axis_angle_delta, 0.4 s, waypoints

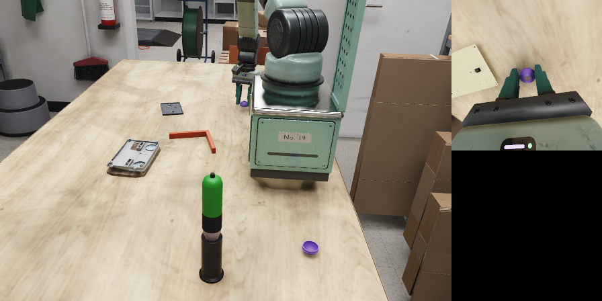R 124 -453 33, 3 11 -99, 97 -26 0, 34. Camera 110 936 563, 5 -88 -47, -100 -7 3

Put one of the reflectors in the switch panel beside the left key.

position: 3.0 2.2 2.8; rotation: -0.08 0.30 -0.95 4.8; gripper: 2.8
